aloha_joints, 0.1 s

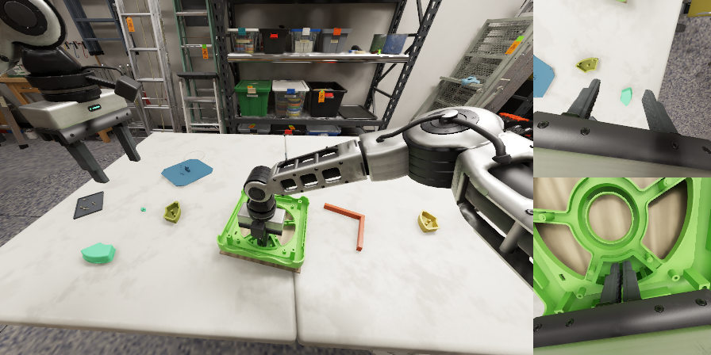R joints 95 3 -118 86 99 -63 91, 412 32 32, -1 0 -100, -19 -98 0, 5. L joints 98 63 -70 107 102 -115 127, 390 301 295, 0 0 -100, -98 17 0, 62. Torso joints 356. Base. Head 3 38. Camera 126 5 482, 79 4 -61, 5 -100 0
[1.715, 1.094, -1.223, 1.861, 1.787, -2.005, 2.222, 0.56, 1.666, 0.046, -2.059, 1.496, 1.723, -1.101, 1.581, 0.04, 0.356, 0.000, 0.000, 0.000, 0.054, 0.662]

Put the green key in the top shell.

[1.715, 1.094, -1.223, 1.861, 1.787, -2.005, 2.222, 0.56, 1.666, 0.046, -2.059, 1.495, 1.724, -1.101, 1.581, 0.18, 0.356, 0.000, 0.000, 0.000, 0.054, 0.662]
